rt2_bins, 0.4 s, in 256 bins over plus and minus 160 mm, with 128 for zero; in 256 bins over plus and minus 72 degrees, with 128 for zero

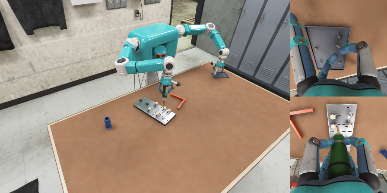R 487 -313 210, -1 -4 -100, -57 -82 4, 28, tips 0 -21 122, 22 0 122, 0 20 123, -19 0 122. L 431 492 26, 0 -1 -100, -97 -23 0, 9, tips 0 11 111, 95 0 110, 0 -11 111, -96 0 108. Base. Camera 1071 -954 895, -60 48 -65, 63 78 0

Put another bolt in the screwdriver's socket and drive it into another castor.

0 128 131 108 128 128 128 229 128 128 128 128 128 128 128 128 128 128 128 128 128 128 128 128 128 128 237 128 128 128 128 128 128 128 128 128 128 128 128 128 128 128
